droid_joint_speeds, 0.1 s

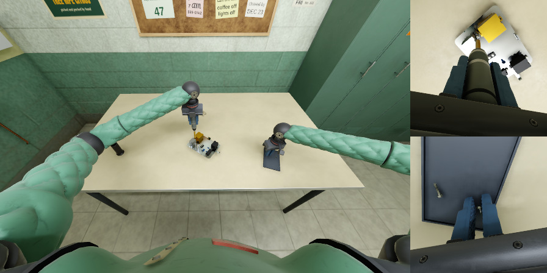R joints 58 67 -84 111 68 -71 39, 639 -408 17, 2 2 -100, -14 99 1, 11. L joints 59 30 -63 104 64 -104 64, 751 58 188, 3 0 -100, 0 -100 0, 29. Torso joints 735. Base. Head -1 47. Camera 143 -5 732, 67 -1 -74, -1 -100 0

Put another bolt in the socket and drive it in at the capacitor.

[0.01, 0.01, 0.01, 0.01, 0.01, -0.01, 0.00, 0.90, 0.10, 0.03, -0.08, 0.02, 0.09, 0.04, 0.04, 1.00, -0.012, 0.000, 0.000, 0.00, 0.00, 0.00]
